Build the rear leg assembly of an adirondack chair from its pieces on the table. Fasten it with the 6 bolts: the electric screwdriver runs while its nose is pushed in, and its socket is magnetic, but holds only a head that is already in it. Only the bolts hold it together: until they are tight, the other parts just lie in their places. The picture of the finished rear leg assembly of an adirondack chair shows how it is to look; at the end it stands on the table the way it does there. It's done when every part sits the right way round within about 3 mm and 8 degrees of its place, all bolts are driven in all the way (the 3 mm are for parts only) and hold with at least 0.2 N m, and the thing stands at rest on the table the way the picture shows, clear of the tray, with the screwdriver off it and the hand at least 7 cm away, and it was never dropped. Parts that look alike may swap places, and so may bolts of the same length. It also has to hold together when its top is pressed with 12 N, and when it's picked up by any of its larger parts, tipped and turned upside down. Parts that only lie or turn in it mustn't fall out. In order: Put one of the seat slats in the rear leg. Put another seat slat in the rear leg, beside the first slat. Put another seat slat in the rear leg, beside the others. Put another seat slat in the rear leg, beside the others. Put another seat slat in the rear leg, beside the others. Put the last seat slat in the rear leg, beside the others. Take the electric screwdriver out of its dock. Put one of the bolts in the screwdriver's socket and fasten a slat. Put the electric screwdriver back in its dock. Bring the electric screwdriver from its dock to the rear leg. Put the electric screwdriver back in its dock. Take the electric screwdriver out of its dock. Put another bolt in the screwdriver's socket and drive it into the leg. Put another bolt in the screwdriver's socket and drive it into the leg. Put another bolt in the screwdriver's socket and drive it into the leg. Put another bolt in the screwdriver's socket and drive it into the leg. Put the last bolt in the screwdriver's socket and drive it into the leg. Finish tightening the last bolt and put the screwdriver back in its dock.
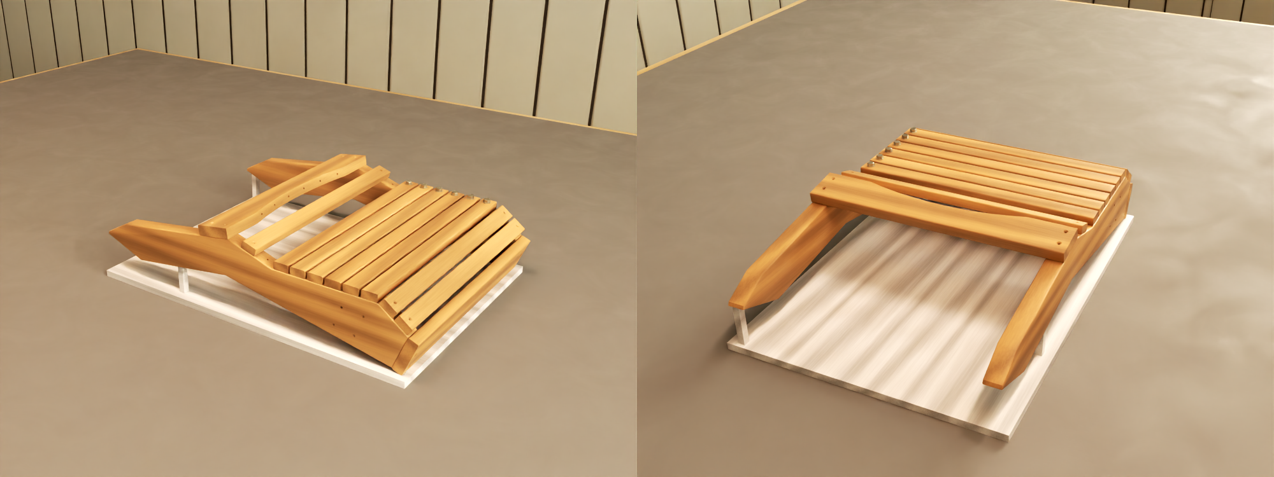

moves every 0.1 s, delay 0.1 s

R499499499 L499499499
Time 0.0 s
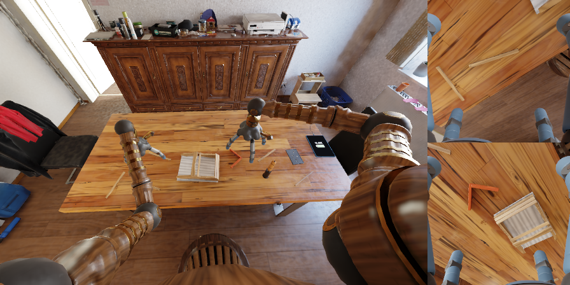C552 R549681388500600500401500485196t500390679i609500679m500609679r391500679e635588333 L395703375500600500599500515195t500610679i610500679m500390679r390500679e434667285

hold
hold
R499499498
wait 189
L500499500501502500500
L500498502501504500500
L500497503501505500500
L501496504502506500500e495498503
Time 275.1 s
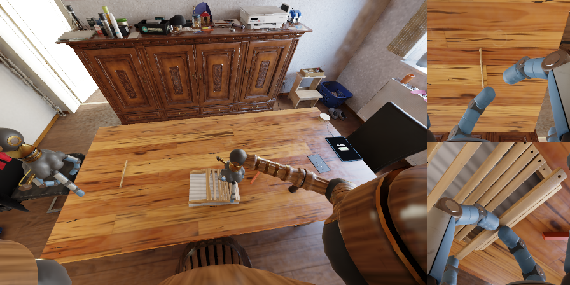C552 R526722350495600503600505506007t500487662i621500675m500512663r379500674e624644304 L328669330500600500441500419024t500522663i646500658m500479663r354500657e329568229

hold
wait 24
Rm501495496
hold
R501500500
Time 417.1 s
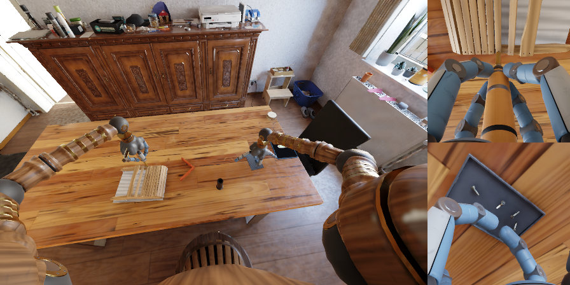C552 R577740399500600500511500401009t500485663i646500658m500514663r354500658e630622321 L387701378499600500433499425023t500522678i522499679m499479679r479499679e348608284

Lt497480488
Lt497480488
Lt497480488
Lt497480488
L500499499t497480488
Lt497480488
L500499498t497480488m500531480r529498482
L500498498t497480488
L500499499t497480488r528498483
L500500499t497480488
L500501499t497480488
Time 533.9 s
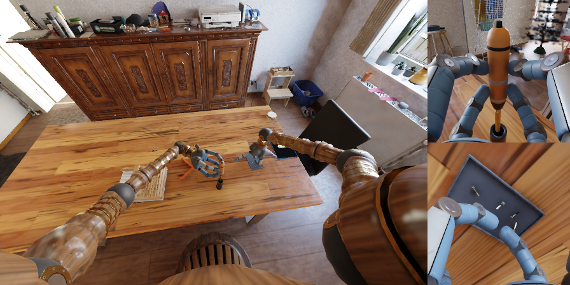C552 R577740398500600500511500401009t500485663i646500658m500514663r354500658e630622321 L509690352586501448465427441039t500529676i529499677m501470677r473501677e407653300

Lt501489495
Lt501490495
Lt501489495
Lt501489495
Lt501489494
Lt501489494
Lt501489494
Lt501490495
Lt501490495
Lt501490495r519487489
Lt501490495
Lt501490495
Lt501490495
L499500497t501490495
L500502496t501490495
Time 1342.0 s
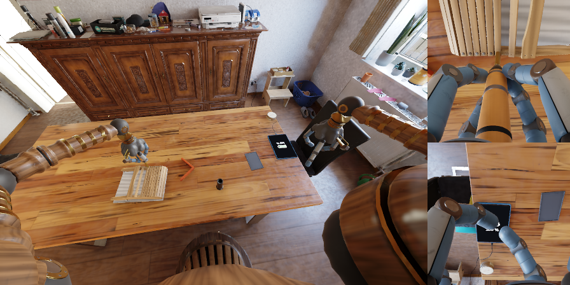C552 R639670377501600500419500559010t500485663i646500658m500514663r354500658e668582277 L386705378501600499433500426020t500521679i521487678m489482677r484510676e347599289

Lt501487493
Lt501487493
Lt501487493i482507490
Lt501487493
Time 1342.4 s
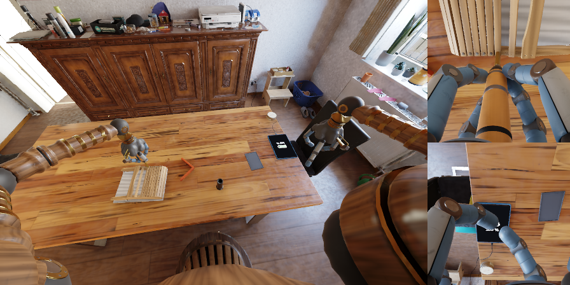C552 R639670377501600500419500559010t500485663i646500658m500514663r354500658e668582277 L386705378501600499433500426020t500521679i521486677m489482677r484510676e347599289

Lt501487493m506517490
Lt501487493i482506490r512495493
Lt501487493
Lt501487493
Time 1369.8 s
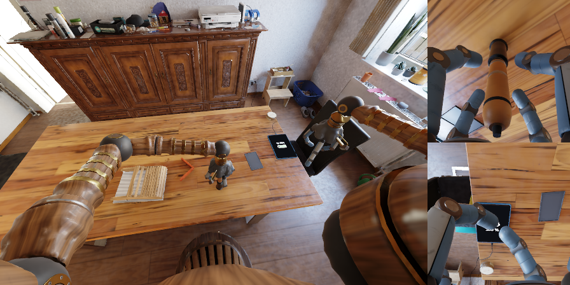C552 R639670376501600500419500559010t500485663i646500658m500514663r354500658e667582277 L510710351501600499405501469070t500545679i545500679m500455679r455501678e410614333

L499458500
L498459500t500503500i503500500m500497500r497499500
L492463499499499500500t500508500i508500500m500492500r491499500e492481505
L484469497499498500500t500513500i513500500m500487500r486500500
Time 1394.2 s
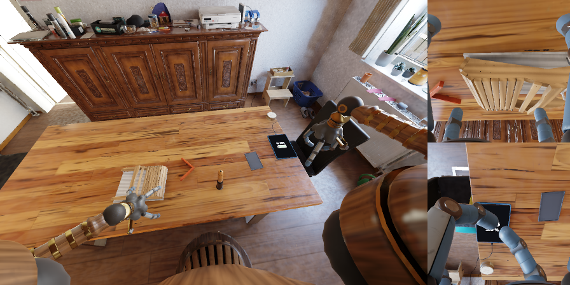C552 R639670377501600500419500559010t500485663i646500658m500514663r354500658e668582278 L401725318498591542432530433195t500610679i609500679m500391679r391500679e341616217

L500468489490500500500
L502464486489500499500
L502462484488500499500
L501461483487500499500
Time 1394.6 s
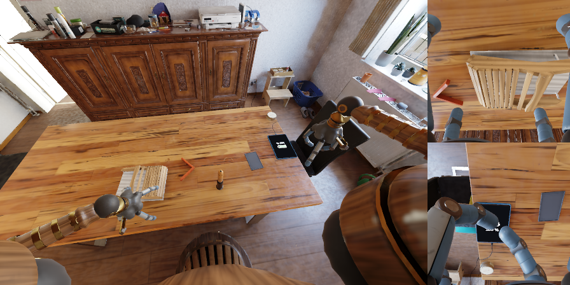C552 R639670377501600500419500559010t500485663i646500658m500514663r354500658e668582278 L401712312499596529433521429195t500610679i609500679m500391679r391500679e336606222

L501460484487500499500
L501459485487500499500
L500463485488500499500
L500470487489501499500
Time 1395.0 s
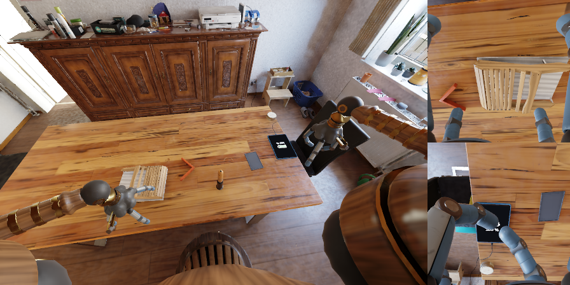C552 R639670377501600500419500559010t500485663i646500658m500514663r354500658e668582278 L402695305500599511433508426195t500610679i609500679m500391679r391500679e330590231

L500478490492501500500
L500485493495500500500
L499492495
hold
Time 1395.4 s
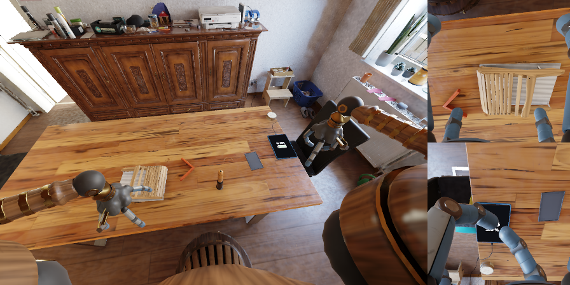C552 R639670377501600500419500559010t500485663i646500658m500514663r354500658e668582278 L402686301500600501433501426195t500610679i609500679m500391679r391500679e329580236

L500500499499500500500
L500500499
hold
hold
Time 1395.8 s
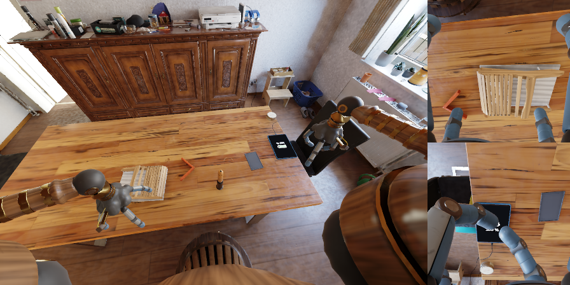C552 R639670377501600500419500559010t500485663i646500658m500514663r354500658e668582278 L402686301500600500433500426195t500610679i609500679m500391679r391500679e329579237

hold
hold
hold
hold
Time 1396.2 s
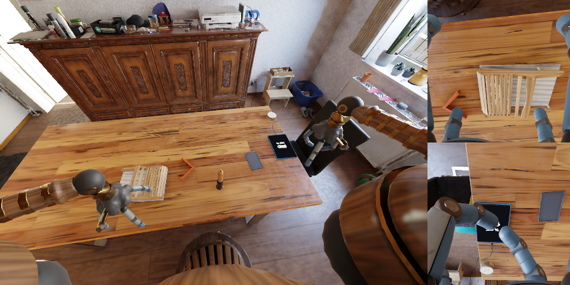C552 R639670377501600500419500559010t500485663i646500658m500514663r354500658e668582278 L402686301500600500433500426195t500610679i609500679m500391679r391500679e329579237

hold
hold
hold
hold
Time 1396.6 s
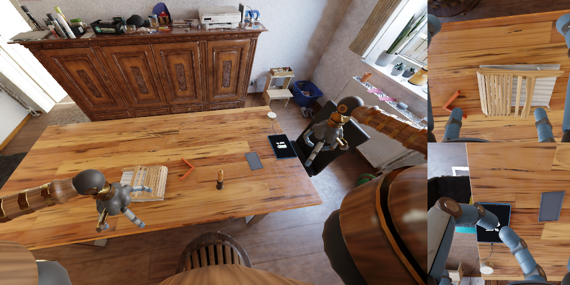C552 R639670377501600500419500559010t500485663i646500658m500514663r354500658e668582278 L402686301500600500433500426195t500610679i609500679m500391679r391500679e329579237

done
